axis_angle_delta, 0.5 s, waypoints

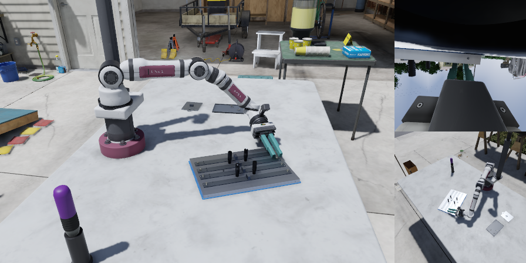R 571 -11 793, 40 -87 -28, 91 41 1, 14. Camera 501 -946 1355, -19 87 -46, 98 20 -3

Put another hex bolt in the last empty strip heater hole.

position: -0.3 8.5 2.8; rotation: 0.76 -0.63 -0.16 34.0
